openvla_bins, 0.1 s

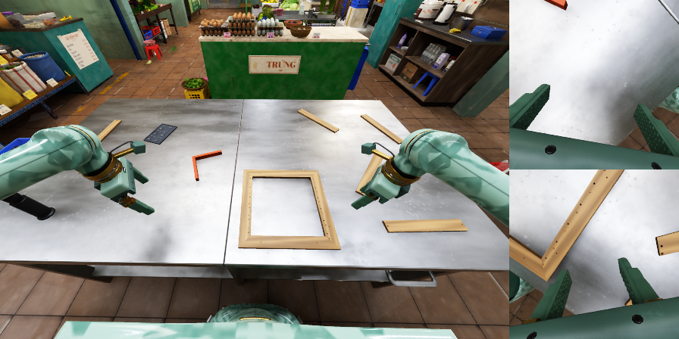R 316 82 503, -15 57 81, 67 -55 51, 62. L -318 72 496, 18 55 81, 49 67 -56, 110. Base. Head 1 50. Camera 559, 0 -65 -76

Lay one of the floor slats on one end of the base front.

130 128 126 130 122 121 144 128 128 128 128 128 128 255 128 128 128 128 128
